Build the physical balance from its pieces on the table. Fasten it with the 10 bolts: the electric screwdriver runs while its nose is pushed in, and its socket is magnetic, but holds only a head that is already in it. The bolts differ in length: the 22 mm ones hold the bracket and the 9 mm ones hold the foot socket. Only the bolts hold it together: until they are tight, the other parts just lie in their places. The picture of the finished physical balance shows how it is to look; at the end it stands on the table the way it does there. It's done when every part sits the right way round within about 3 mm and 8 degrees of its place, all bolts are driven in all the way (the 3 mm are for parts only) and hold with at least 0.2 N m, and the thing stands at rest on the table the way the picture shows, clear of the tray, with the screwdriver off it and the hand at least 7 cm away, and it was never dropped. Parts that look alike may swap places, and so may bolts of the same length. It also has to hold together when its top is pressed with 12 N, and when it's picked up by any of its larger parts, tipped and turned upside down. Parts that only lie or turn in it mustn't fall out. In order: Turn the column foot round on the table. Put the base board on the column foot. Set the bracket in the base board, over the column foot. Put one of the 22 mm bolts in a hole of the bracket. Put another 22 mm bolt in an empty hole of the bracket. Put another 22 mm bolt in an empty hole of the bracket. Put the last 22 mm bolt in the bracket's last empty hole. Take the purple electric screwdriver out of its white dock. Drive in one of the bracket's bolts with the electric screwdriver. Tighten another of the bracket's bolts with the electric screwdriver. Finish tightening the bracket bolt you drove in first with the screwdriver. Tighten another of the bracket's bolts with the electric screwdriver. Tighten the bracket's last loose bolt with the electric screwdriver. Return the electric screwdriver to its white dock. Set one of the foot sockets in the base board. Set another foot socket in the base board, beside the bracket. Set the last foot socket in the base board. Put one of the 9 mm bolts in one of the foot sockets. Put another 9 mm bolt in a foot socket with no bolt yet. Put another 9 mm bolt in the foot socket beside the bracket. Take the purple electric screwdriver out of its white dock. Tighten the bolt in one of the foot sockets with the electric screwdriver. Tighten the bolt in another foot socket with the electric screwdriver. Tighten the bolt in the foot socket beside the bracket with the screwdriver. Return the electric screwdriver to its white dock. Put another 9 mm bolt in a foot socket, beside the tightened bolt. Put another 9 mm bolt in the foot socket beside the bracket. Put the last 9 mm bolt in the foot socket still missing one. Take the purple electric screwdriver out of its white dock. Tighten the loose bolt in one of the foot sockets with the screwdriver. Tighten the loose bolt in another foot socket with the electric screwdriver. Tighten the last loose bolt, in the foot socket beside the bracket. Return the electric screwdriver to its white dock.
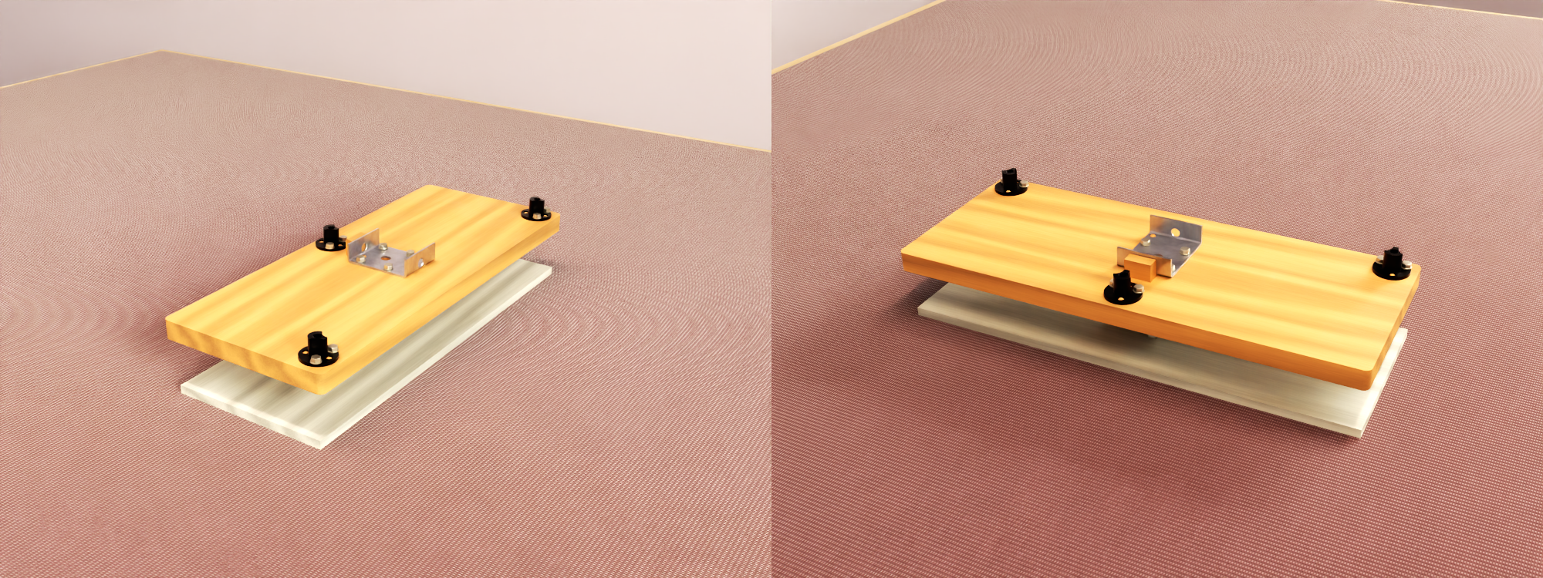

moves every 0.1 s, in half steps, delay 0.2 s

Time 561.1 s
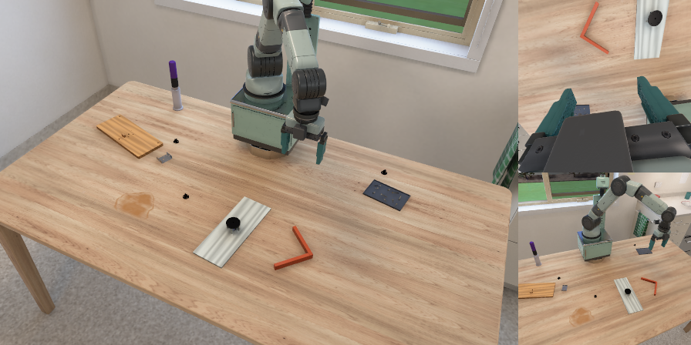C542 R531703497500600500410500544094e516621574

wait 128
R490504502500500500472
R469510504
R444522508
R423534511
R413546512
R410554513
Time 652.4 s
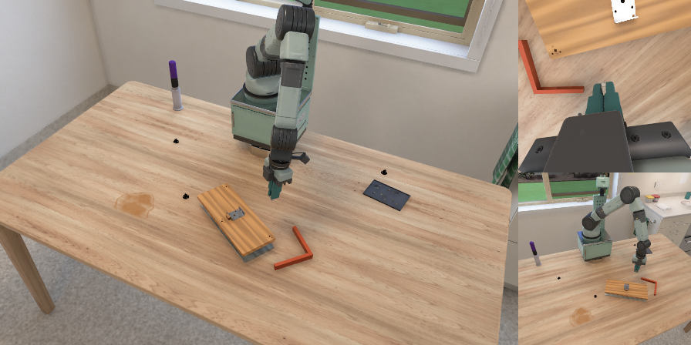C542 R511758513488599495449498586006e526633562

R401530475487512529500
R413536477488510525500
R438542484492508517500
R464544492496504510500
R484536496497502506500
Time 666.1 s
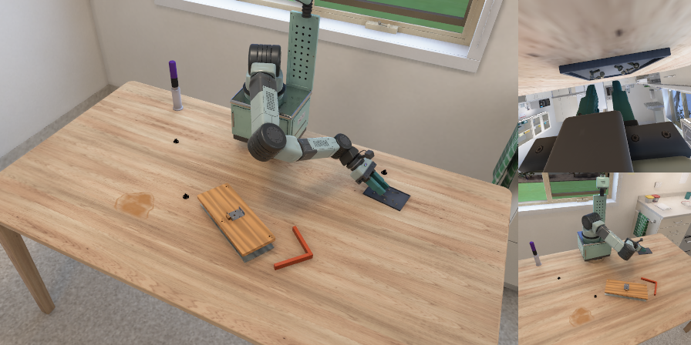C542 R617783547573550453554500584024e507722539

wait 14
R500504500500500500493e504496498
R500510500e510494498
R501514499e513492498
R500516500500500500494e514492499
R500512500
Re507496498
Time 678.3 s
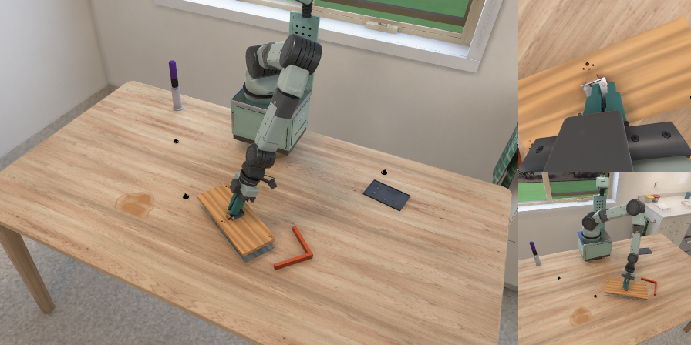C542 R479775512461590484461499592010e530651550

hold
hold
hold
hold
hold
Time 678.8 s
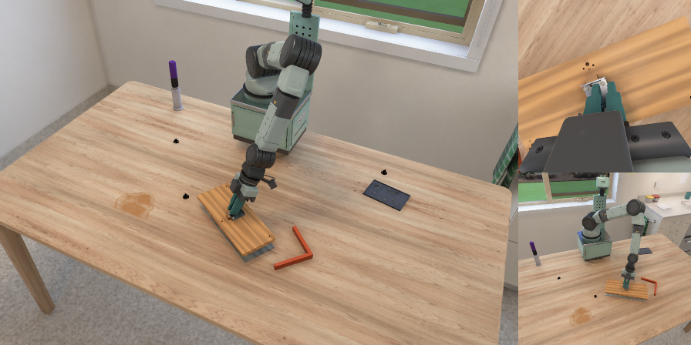C542 R479775512461590484461499592010e530651550

hold
hold
hold
hold
hold
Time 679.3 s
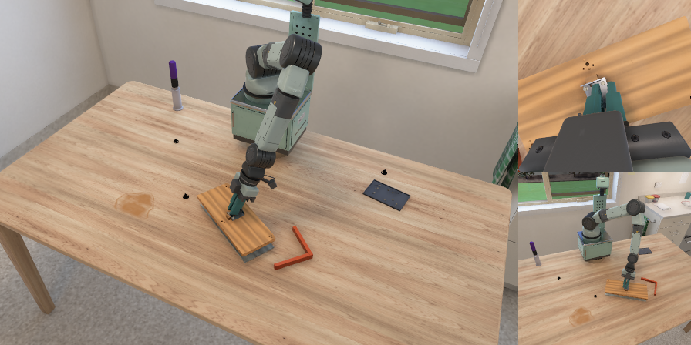C542 R479775512461590484461499592010e530651550

hold
hold
hold
hold
R501488499
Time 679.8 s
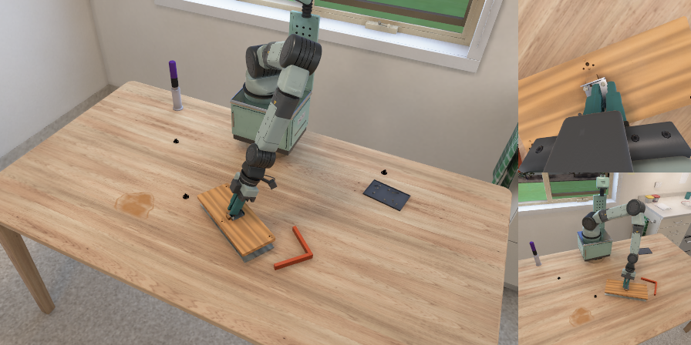C542 R479775512461590484461499592010e530651550

R503472500
R523456505503502494500
R553448513506504487504
R579450518508506480500
R593460523509508476507
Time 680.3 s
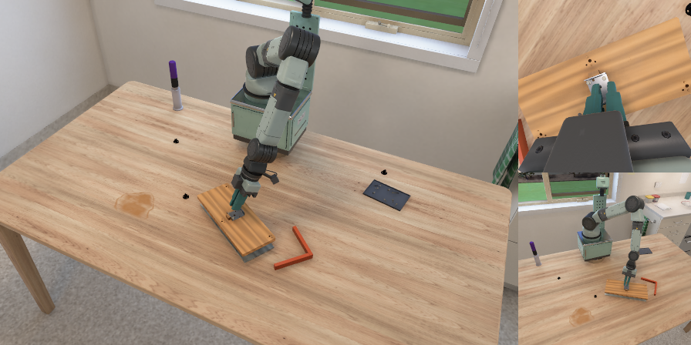C542 R482769512463592485462499592010e529646553

R599472525510510474500
R606476526510510471503
R606482526511510470500
R606486529511510467500e458480510
R607490528510510466500
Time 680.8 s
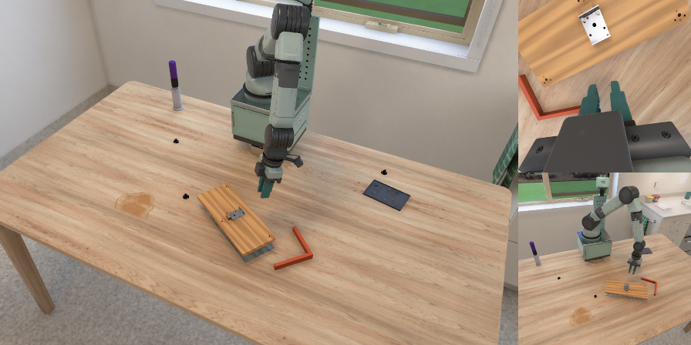C542 R507760519484599495468500595020e522632562

R606492526508512467504
R610496528510512466500
R612498526508512464500
R610502525507510466500
R607504522507510466500
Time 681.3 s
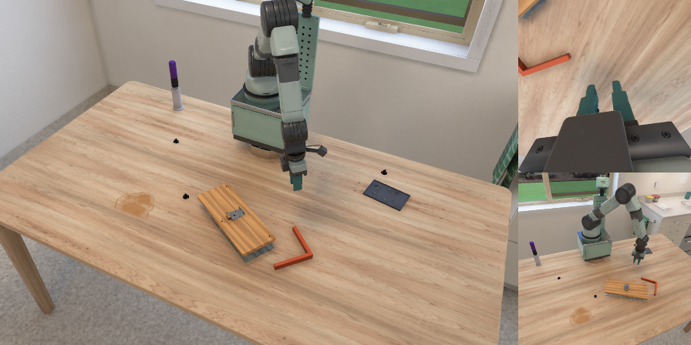C542 R536757526513599504478499597024e514629564

R610504522507510466500
R607504519506510467500
R607508519504510469500
R609512521501510469500
R607514522502510472500
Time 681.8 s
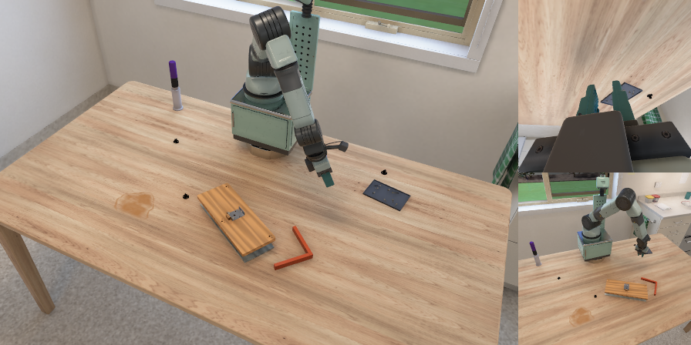C542 R564758532541591507486499599024e508635558

R610516525503510470500
R607518525502510472500
R603522526500508473500
R605526528500508473500
R602528528500508476500
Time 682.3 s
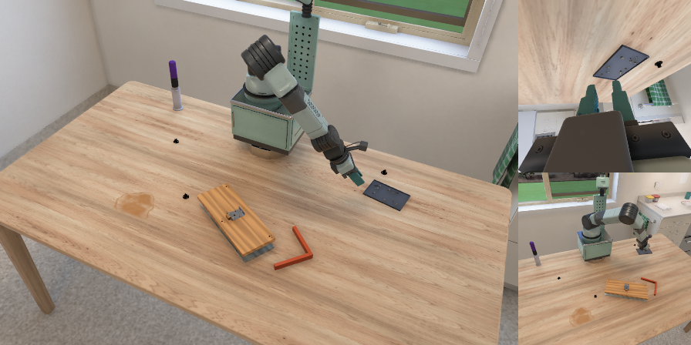C542 R592762538562578504494500600024e503651546

R601532532500508476500e517628464
R599540534499508477500
R592550535499508480500
R581558533499506483500
R558560523499504486500
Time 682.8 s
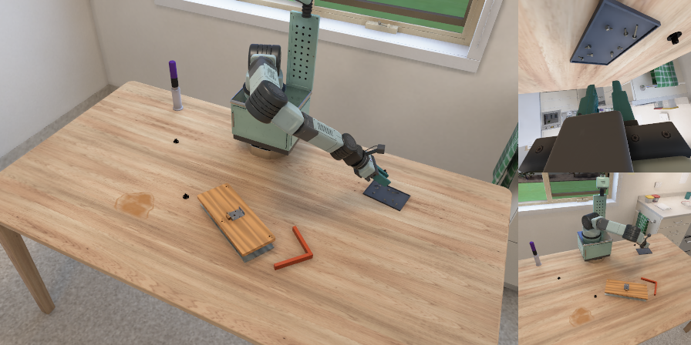C542 R618770546577564500500500600024e506682536

R532556513
R512540505500502497500
R503520503
hold
hold
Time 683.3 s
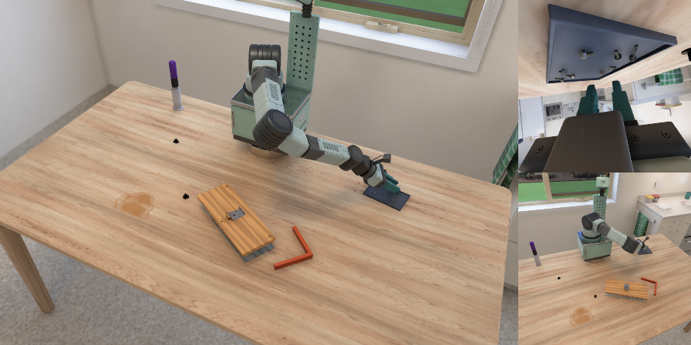C542 R628783551582558498503500600024e511707536

hold
hold
hold
hold
hold
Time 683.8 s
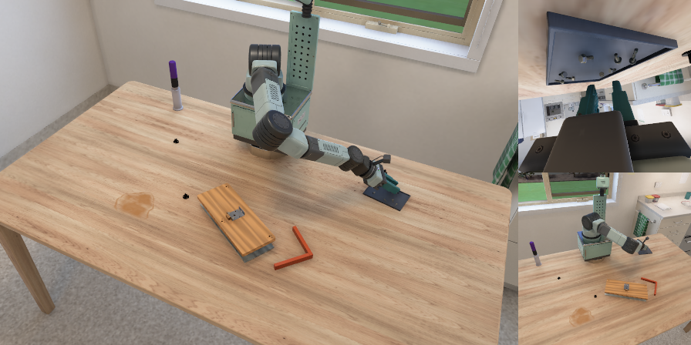C542 R628783551582558498503500600024e511708536

hold
R500502500500500500493
R500510500
R500516500
R499516499
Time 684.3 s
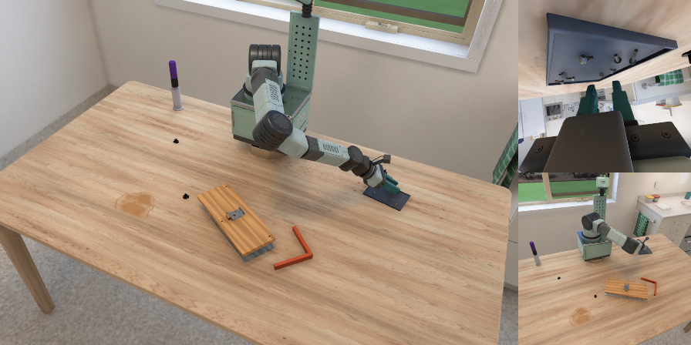C542 R628783551582558498503500600024e511709536

R499512499500500500494
R499508499
hold
hold
R500500500500500500496
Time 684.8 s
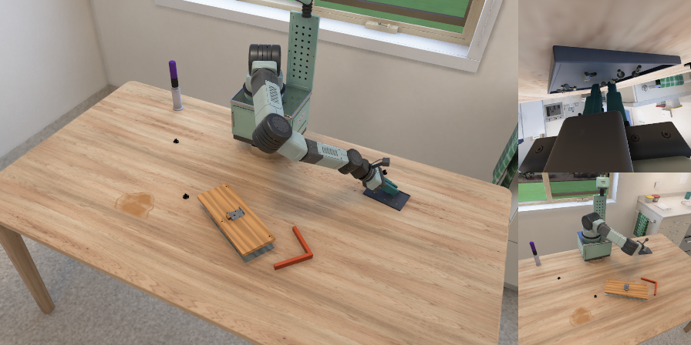C542 R628786551582557498503500600011e511712537

hold
R500500500500500500497
hold
hold
hold
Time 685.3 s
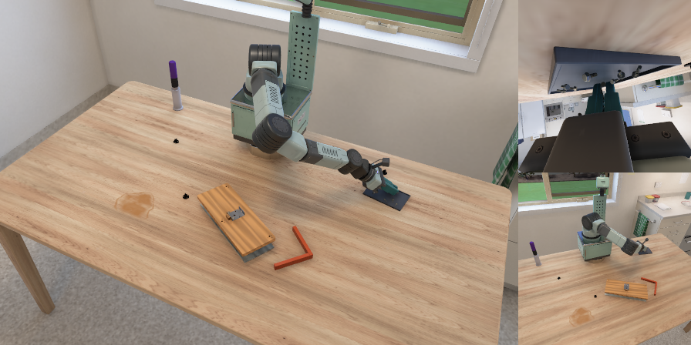C542 R628786551582557498503500600006e511712537

hold
hold
hold
hold
hold
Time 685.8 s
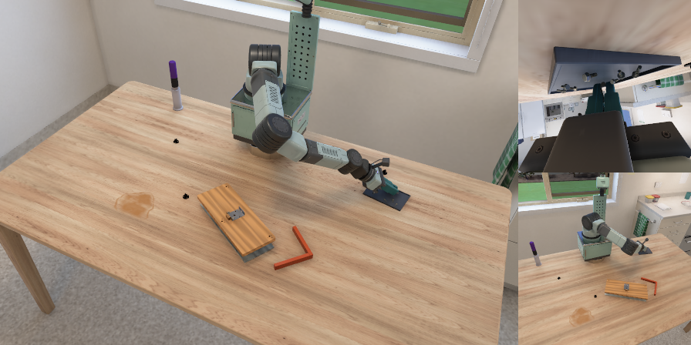C542 R628786551582557498503500600006e511712537

hold
hold
hold
hold
hold
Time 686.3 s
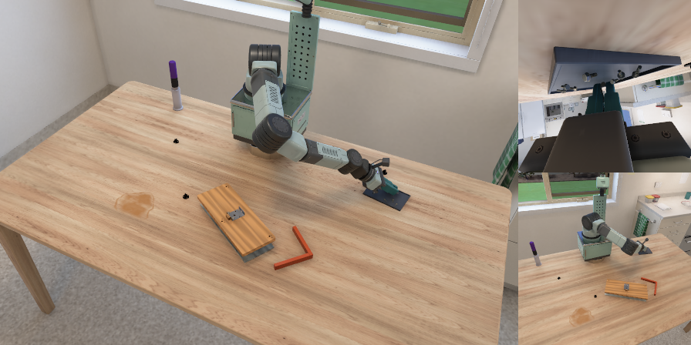C542 R628786551582557498503500600006e511712537

hold
hold
hold
hold
hold
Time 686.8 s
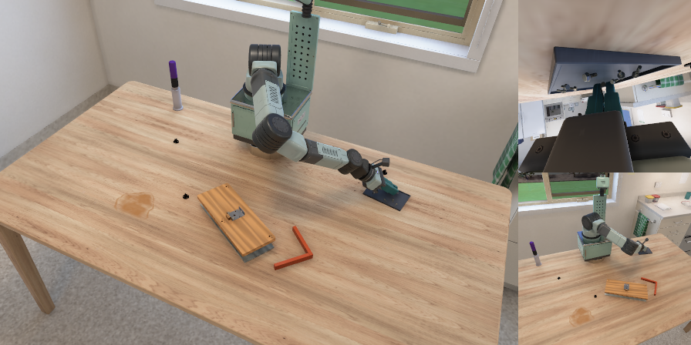C542 R628786551582558498503500600006e511712537

hold
hold
hold
R500496500
R500482500
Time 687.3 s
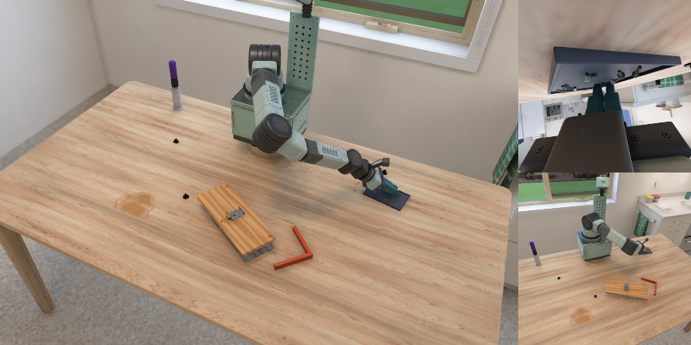C542 R628786551582558498503500600006e511712537

R494464497499498501500
R477446490499494504500
R454436482500486508500
R432436473501478514500
R417444470499472518500
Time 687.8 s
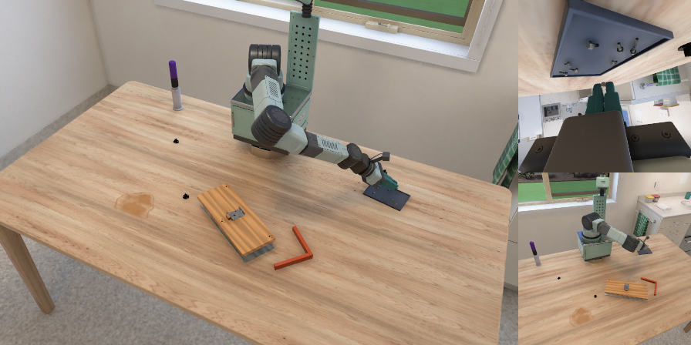C542 R625778549581559500500500600006e510703535

R407456469498468523500
R401462469497466524500
R400468471494466524500
R394472471493462526500
R396478475491462524500
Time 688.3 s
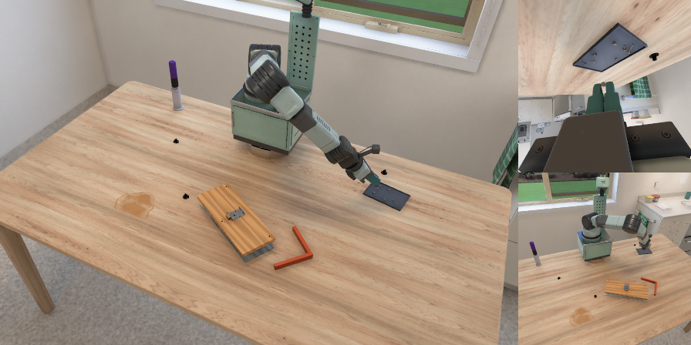C542 R602765542567572518474500597006e507667539

R393480475490460526500
R393484478487458526500
R393484478484456526500
R391486479483454525500
R390488481480452525500e497462527
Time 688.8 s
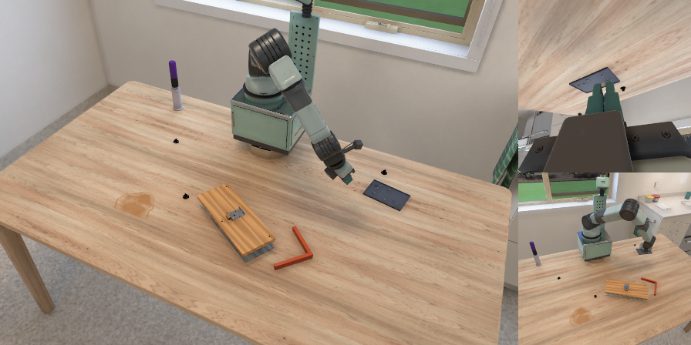C542 R575760535541587528443500582006e508647548

R392492482476452524500
R393494481473450521500
R390498481471448520500
R389500480468446517500
R390502481465446514500
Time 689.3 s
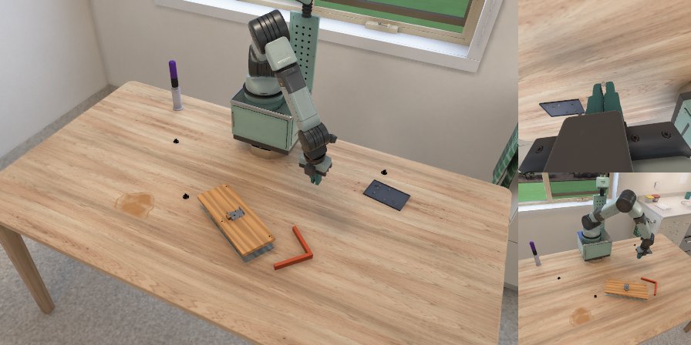C542 R547757530512597520414501550006e507637556

R393504481465446511500
R391506479464448507500
R391508479463448504500
R394508479465448500500
R396512478464450497500
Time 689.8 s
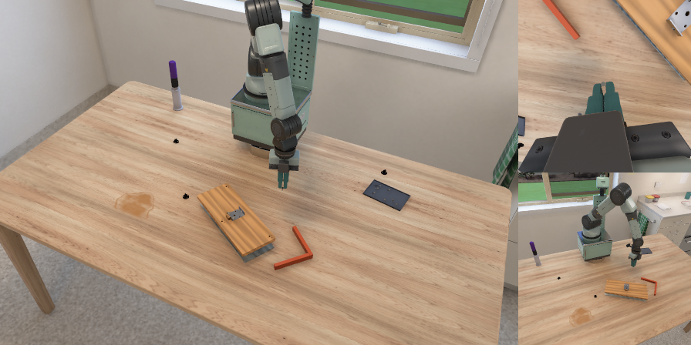C542 R518758525500600490400501504006e503628564

R398516478467452494500
R403520479471454493500
R401528478473458491500e409540482
R414532478475464488500
R440538486484474491500
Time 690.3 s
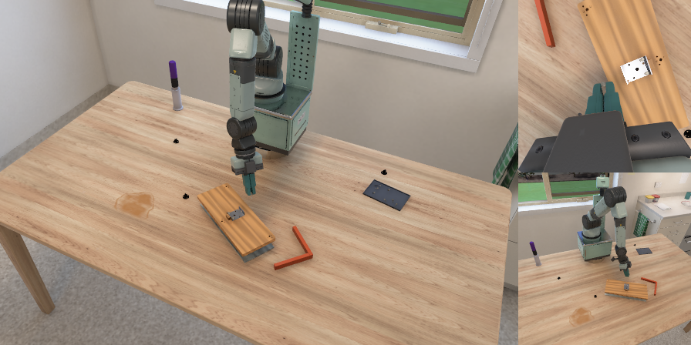C542 R492762519515592464408500461006e491629565

R463540490490484493500e456548476
R481536494494492497500
R494526497
hold
hold
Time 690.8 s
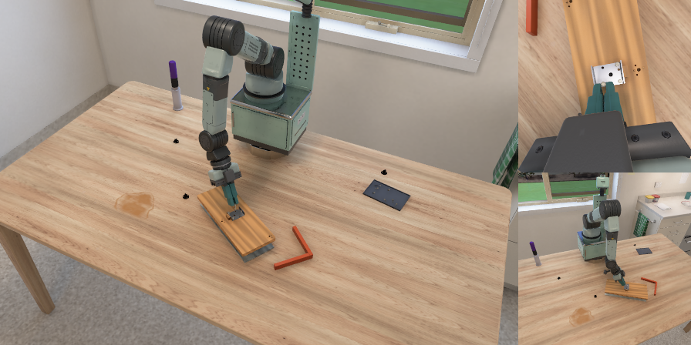C542 R480771516527587458416500445006e475641559

R500500500
hold
hold
hold
hold
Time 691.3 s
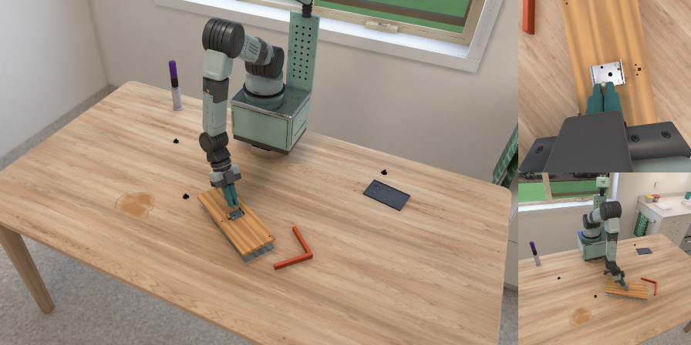C542 R480772516527587458416500445006e474643558

hold
hold
hold
hold
hold
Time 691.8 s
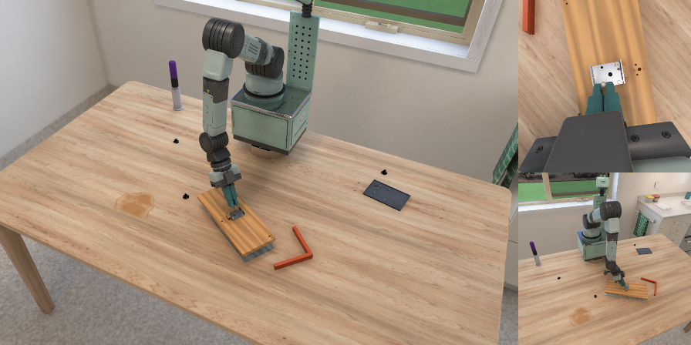C542 R480772516527587458416500445006e474643558

hold
hold
hold
R500504500
R500506500
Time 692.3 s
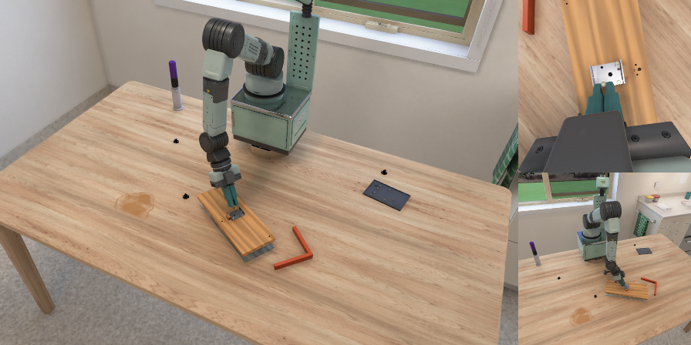C542 R480772516527587458416500445006e474643558

R500506500
R501506499
R501510499
R501512501
hold
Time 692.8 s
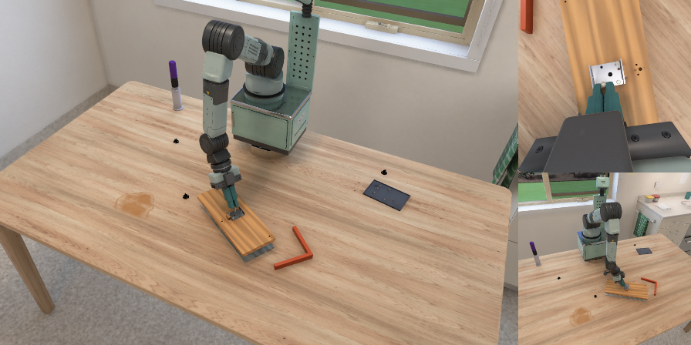C542 R480774516527587458416500446006e474644558

R500502500
hold
hold
hold
hold
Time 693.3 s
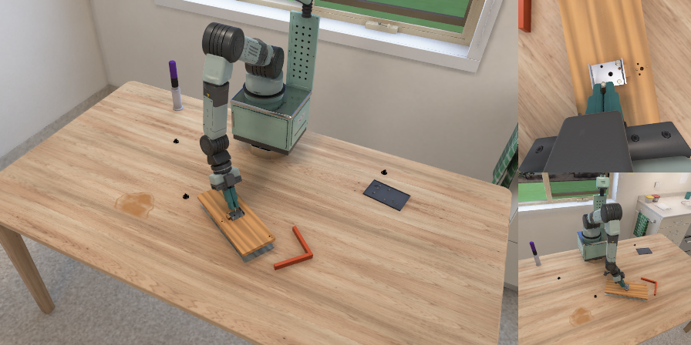C542 R480775516527587458416500445006e474645557

hold
hold
R500500500500500500504
hold
hold
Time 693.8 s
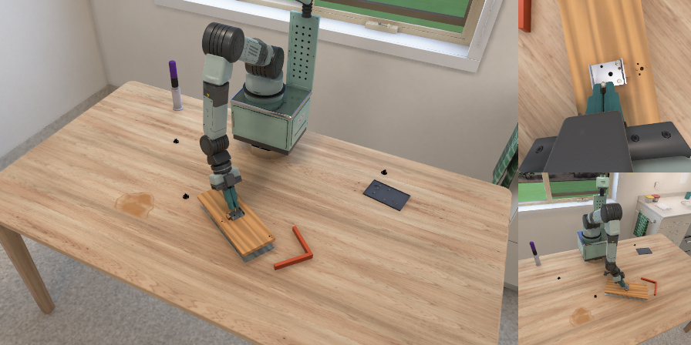C542 R480775516527587458416500446006e474645557

hold
hold
hold
hold
hold
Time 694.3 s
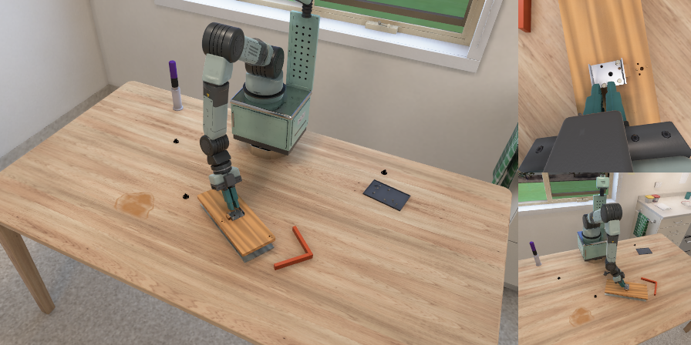C542 R480775516527587458416500446010e474645557

hold
hold
hold
hold
hold
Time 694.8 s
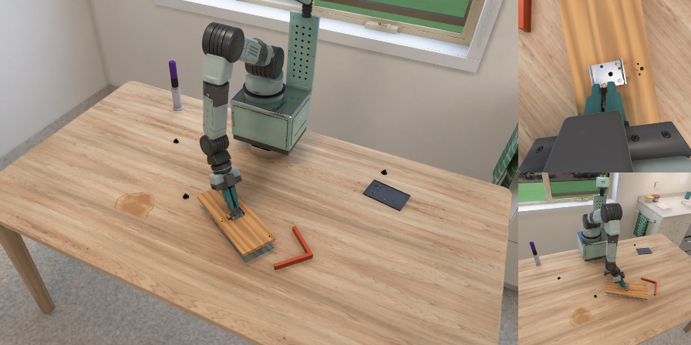C542 R480775516527587458416500446010e474645557

hold
hold
hold
hold
hold
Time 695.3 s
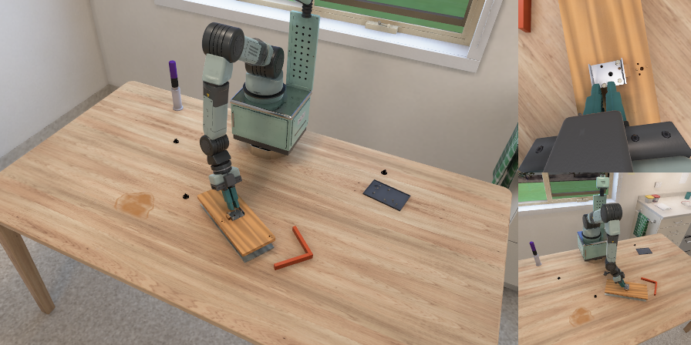C542 R480775516527587458416500446010e474645557

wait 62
R500490500
R501474501
R520456505500496500500
R549448509501490501504
R576452515503486503500
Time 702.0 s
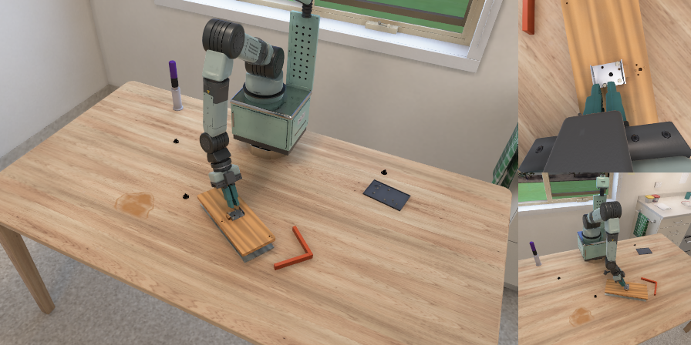C542 R481772516527587458416500445010e474643558

R592460521503482503507
R600470527506480503500
R600476529509478505503
R598482530509478508500
R600484529509476508500
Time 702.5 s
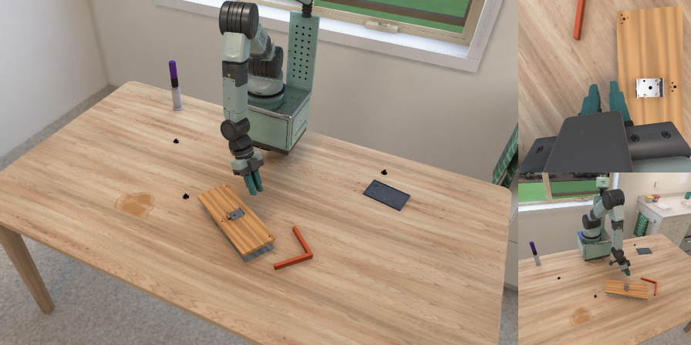C542 R502761521530589465425500434020e486631564

R596488528510478509500
R583494527509480511500
R575498525509482511504e538494503
R567498521509484511500e571494502
R559500516508486510500
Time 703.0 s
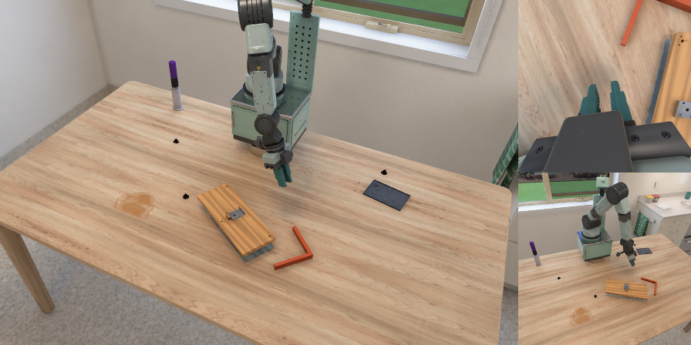C542 R526758529528594478439500420024e497626567

R556500519508488510500
R556500519508488512500
R563502520508486515500
R570504521509484517500
R579506523511482521500
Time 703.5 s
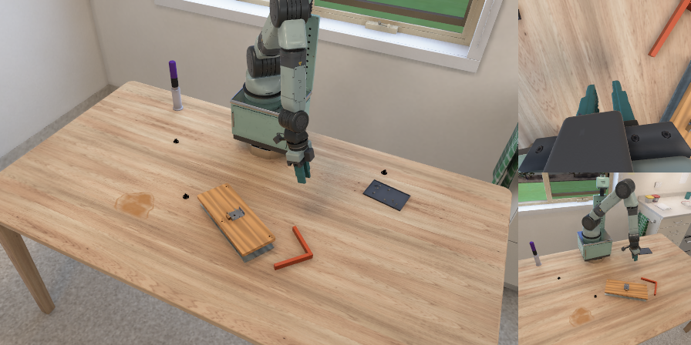C542 R542758534520597488450500413024e521625570

R586506527511480524500
R592508530511480526500
R592512530510480528500
R596516531510480531500
R592516530508480529500e604572570
